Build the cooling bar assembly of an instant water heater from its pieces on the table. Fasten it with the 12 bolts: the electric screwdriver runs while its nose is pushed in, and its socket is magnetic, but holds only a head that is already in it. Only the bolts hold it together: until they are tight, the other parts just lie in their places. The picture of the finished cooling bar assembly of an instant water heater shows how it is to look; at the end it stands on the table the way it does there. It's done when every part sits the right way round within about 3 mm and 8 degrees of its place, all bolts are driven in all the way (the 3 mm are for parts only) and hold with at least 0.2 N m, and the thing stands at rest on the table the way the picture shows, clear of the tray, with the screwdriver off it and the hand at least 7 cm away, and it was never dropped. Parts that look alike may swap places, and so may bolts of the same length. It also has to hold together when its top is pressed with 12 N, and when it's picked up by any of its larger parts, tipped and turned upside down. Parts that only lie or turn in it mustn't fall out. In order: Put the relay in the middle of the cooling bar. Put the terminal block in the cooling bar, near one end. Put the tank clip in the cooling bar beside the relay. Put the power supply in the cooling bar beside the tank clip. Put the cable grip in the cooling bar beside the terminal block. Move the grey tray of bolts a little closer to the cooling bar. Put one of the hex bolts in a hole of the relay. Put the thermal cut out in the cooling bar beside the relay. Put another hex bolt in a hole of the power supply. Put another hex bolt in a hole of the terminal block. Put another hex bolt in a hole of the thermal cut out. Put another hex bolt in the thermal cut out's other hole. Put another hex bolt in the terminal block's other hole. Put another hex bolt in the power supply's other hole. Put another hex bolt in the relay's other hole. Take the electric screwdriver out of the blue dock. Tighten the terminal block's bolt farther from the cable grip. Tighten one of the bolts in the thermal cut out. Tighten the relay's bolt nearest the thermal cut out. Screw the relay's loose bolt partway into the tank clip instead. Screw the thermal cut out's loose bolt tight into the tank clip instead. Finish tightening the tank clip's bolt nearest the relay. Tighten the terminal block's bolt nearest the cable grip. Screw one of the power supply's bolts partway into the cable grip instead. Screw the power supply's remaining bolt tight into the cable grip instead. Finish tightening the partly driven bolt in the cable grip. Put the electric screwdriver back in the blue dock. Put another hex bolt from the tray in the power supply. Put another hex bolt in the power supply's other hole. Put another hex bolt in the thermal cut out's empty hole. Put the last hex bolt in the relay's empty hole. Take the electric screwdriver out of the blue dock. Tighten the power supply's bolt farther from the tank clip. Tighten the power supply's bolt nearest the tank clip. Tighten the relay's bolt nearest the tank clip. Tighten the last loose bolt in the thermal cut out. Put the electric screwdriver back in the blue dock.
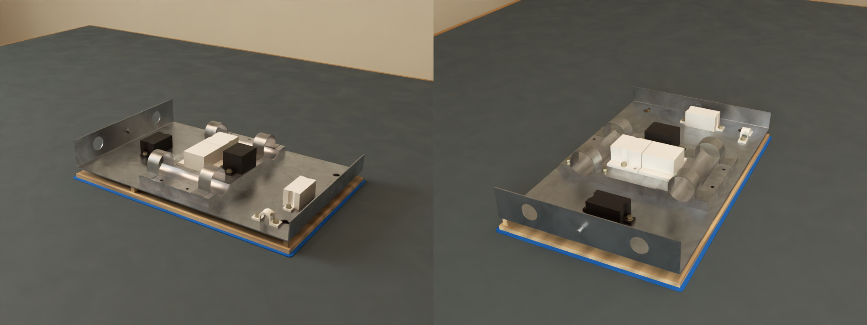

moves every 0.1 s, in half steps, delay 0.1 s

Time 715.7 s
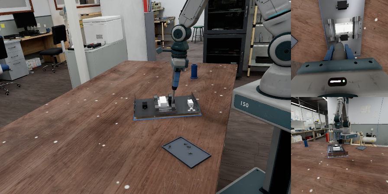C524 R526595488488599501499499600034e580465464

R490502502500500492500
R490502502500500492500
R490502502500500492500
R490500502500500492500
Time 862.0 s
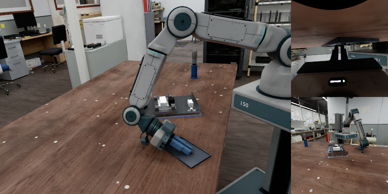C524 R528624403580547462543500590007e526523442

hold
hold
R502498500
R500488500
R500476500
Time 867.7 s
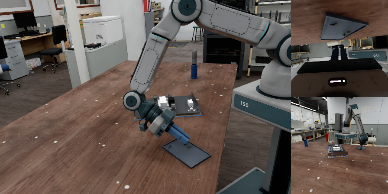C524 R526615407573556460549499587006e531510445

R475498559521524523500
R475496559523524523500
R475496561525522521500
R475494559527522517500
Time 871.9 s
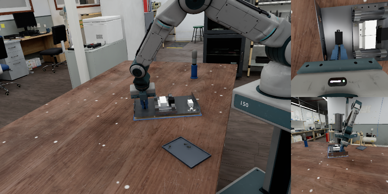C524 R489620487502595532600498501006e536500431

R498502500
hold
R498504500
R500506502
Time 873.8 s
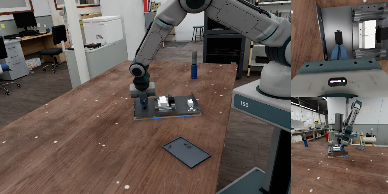C524 R489619486502595532600498501006e536500431

R500494500
hold
hold
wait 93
R500500498500500502500
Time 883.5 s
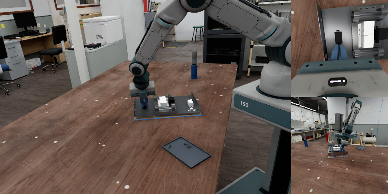C524 R489618486503595532600497501006e536499431

R500500496498500506500
R498500496496500506500
hold
hold
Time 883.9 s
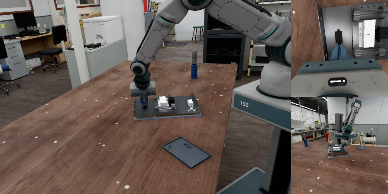C524 R489618486500595531600500501006e537498432

hold
hold
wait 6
R500506502
R500510504
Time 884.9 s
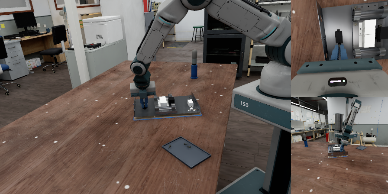C524 R489618486500595531600500501006e537498432

R500510506
R500506504
R500504500
R502504498
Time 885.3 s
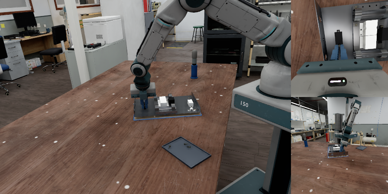C524 R489620487500595531600500501006e536499433

R500502500
hold
hold
R500502498
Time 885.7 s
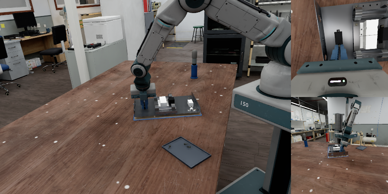C524 R489621487500595531600500501006e536499433

R500504498
R500504500
R500504500
R500506500
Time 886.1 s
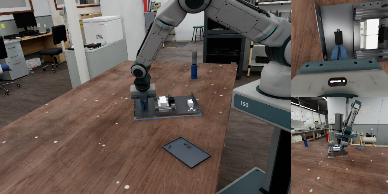C524 R489621486500595531600500501006e536500433

R500506500
R500506500
R502504502
hold
R500504502
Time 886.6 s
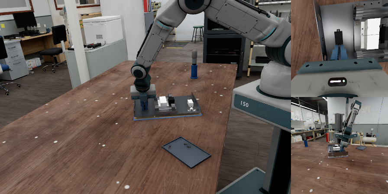C524 R489622486500595531600500501006e535500433

R498504502
R498502500
R498502498
hold
R500500496
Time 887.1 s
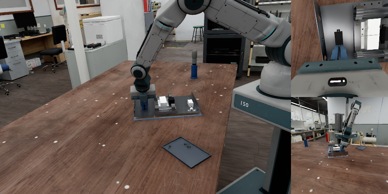C524 R489622487500595531600500501006e535501433

hold
R502500498
hold
R504500500
R502500500
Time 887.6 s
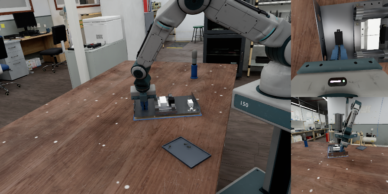C524 R489622487500595531600500501006e535501433

hold
R500500498
hold
hold
hold
hold
hold
hold
R500502500
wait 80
R500500498
hold
hold
hold
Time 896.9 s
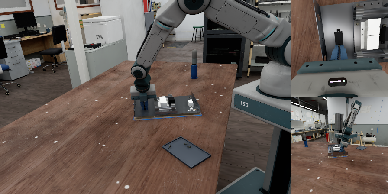C524 R489622487500595531600500501006e535501432

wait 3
R500500498498500500506
hold
hold
R500486496500498498500
R501468488498494496500
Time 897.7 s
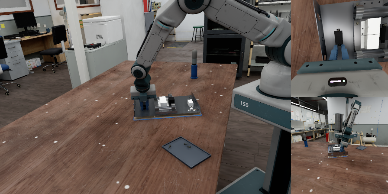C524 R489622486500595530600500501012e535500433

R505460482494486490500
R507464480491478484500
R507478482487474481500
R507490482485472479503
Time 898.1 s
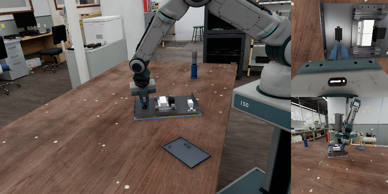C524 R490615483503596527599494511012e539495433

R507498486485470479500
R507498486485470479500
R509500486483470481500
R507500488481470483503
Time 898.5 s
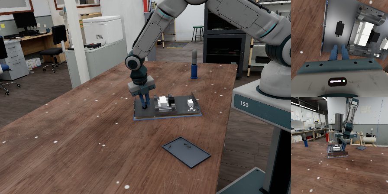C524 R491614479514597518592481533012e539495439

R507500486481470483496
R509500486481472483500
R509502484481472483500
R509502486479470483500
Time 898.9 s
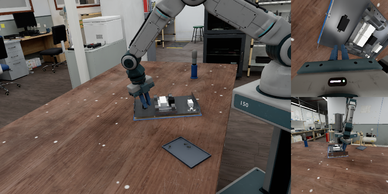C524 R493614476523597509580476555011e538496446

R507502484479468485500
R507502484481468487500
R509502482481468489500
R511500481481468489500
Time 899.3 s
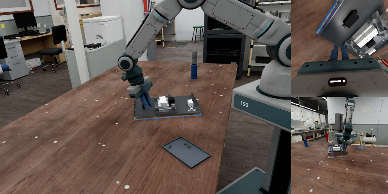C524 R495614473533595502562477575011e537499450

R513498479484466491500
R513500477486466493500
R513500475488466493500
R513502475488464493500
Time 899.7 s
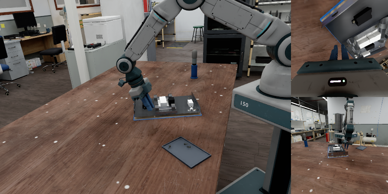C524 R497614469539592500540484590011e537500452

R513502473490462494500
R513502473492462496500
R513500473496462496500
R513500471498462496500
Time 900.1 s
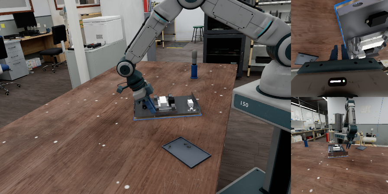C524 R500614463542591504513490599011e537499450

R515498471500462498500
R517498471504462498500
R517498471506462498500
R517500469508462498500
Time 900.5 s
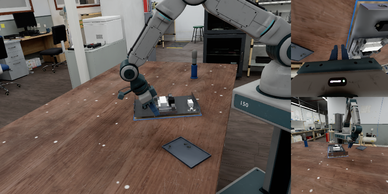C524 R503614458541590516485490598011e538497444

R517500471510462496500e506490458
R517498469512462495500
R515500469512464493500
R517500469514464493500
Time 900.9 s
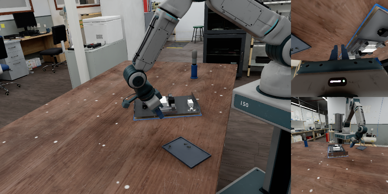C524 R507614451537587533457484589011e539494434

R517502469514464491500
R515500469514464489500
R515500469513466487500
R515500469513466487500
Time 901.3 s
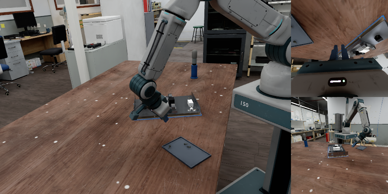C524 R510614445531581550435480573011e541494423

R517502469513466485500
R517502469511466485500
R517500469509466486500
R517500469509466486500
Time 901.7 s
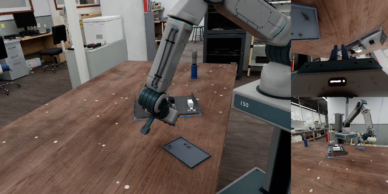C524 R513615438524573565417481552011e542496413

R515500469509464486500
R515502471507464486500
R515500471505464488500
R513500471505464488500
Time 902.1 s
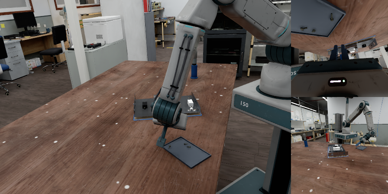C524 R517615432513566574404488527011e544497404

R513500473503462488500e515496477
R515500475504462490500
R513498475502462492500
R513498475502462492500
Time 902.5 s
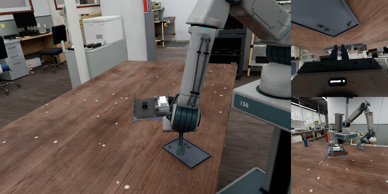C524 R520615426497563577400496500011e548496398

R511500477500462494500
R511502477498462496500
R511502479498462500500
R509500484498462502500
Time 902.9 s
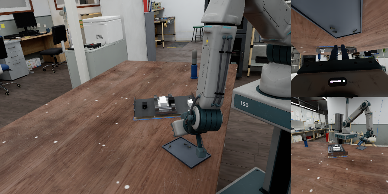C524 R522615421479564574404501472011e554493393

R509500484500462502500
R511500483500460504500
R509500484502460506500
R509500484504462508500e519506471
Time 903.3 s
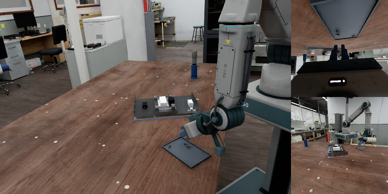C524 R524615417457564564416499446011e560491388

R507500484506464510500
R507500484508464510500
R507500484511464512500
R507504484513464513500
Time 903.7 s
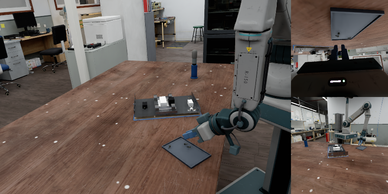C524 R526615414438558553434497425011e564493381

R507514484513470511500
R505526488510480510500
R504528494506488506500
R502524498
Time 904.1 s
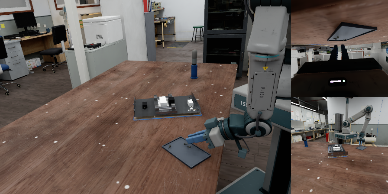C524 R527618411423548542452499412011e565503371

R500514500
R500508500
hold
hold
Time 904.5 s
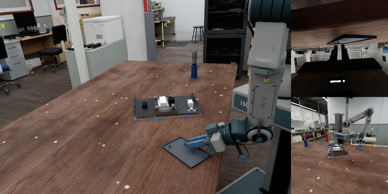C524 R528621410422547541454500411011e564508369

hold
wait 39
R500502502500508500500
R500504504500518500500
R500508502500514500500
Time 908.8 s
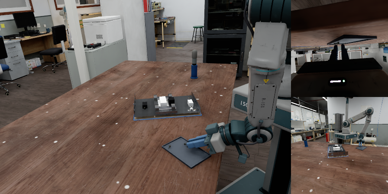C524 R528622411423547543452500412011e564508369

R500510502500506500500
R500510502
R500508502
hold
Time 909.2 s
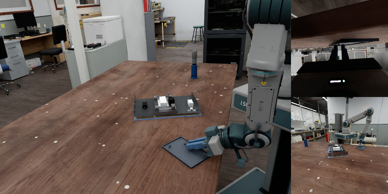C524 R528623411426547548446500416011e564510369

hold
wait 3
R500502500500500500497
hold
hold
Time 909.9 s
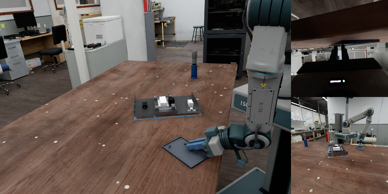C524 R528624411425546548446500416007e563510369

R500502498500500498497
hold
hold
R500502500498500500500
R500492500
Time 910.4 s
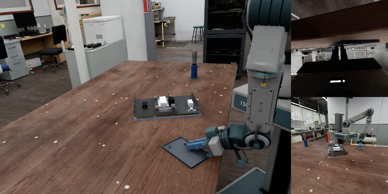C524 R528624411426546548446500416006e563510369

R500480498
R500474500
R500478500
R500488500
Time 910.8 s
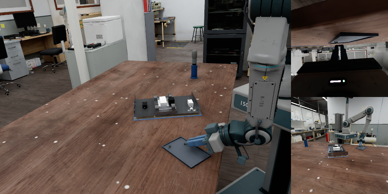C524 R528620411426547548446500416006e565506370

hold
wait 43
R498498502
R492486506500502498500
R485474515496504494500
